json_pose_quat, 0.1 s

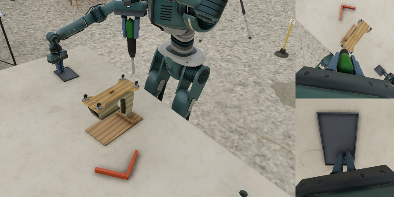R 500 -454 16, 0 0 -100, 96 27 1, 11. L 388 157 417, 10 8 -99, 56 -83 -1, 34. Base. Camera 899 927 800, -49 -64 -60, -79 61 0
{"right": {"position": [0.500, -0.454, 0.016], "rotation": [0.001, 0.604, 0.797, 0.003], "gripper": 0.011}, "left": {"position": [0.388, 0.157, 0.417], "rotation": [0.025, -0.954, -0.294, -0.059], "gripper": 0.034}, "base": [0.000, 0.000, 0.000]}

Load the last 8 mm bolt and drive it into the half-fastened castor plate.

{"right": {"position": [0.502, -0.459, 0.015], "rotation": [0.002, 0.604, 0.797, 0.003]}, "left": {"position": [0.388, 0.157, 0.419], "gripper": 0.000}}
